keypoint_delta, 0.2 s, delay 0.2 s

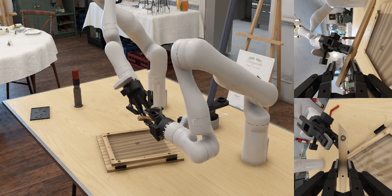R -13 642 1420, 43 66 -62, -76 63 15, 19. L -4 629 1358, -56 0 83, 0 100 0, 38. Camera 821, -1 37 93, 100 2 0

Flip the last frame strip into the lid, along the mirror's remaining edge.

R544498494463557541485524533 L518500474500499499500499499
